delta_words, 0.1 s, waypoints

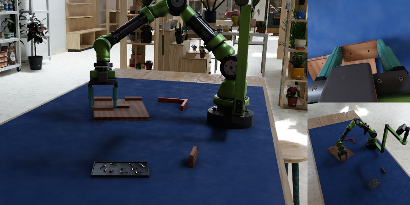R -176 365 1480, 2 97 -26, -99 0 -11, 75. Camera 434, 1 23 97, 100 -2 0

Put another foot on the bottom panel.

R right 5 down 20 away 11 ccw 2 close 10
